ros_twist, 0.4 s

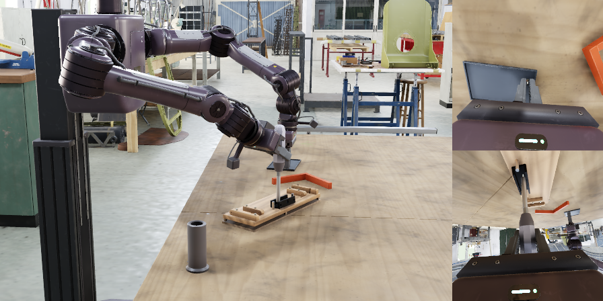R 552 -197 923, 54 65 -54, -77 64 0, 29. L 570 268 780, -1 0 -100, -14 -99 0, 6. Base. Camera 560 -1653 1265, -10 97 -22, 99 10 0

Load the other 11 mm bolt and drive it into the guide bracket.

right_twist: {linear: {x: -0.009, y: -0.003, z: -0.020}, angular: {x: 0.00, y: 0.00, z: 0.00}}
right_gripper: {position: 0.000}
left_twist: {linear: {x: 0.001, y: 0.015, z: 0.002}, angular: {x: 0.00, y: 0.00, z: 0.00}}
left_gripper: {position: 0.007}
cmd_vel: {linear: {x: 0.000, y: 0.000}, angular: {z: 0.000}}
